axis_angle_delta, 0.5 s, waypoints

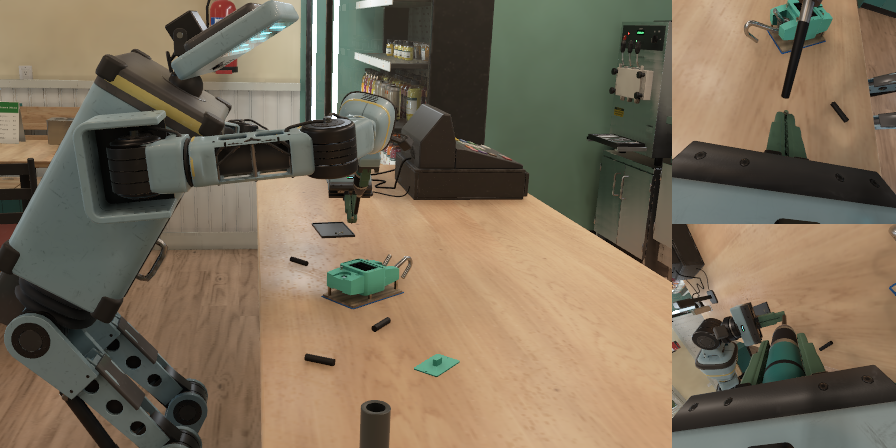R 521 166 236, 1 64 -77, 0 -77 -64, 37. L 512 294 99, 0 -72 -70, -100 0 0, 2. Base. Camera 293 -1575 578, 9 96 -26, 100 -9 2

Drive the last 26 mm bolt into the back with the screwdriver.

right position: -0.7 1.3 -1.2; rotation: 1.00 0.02 -0.07 0.1; gripper: 0.0
left position: 0.0 0.0 0.1; gripper: 0.0
base: 0.0 0.0 0.0
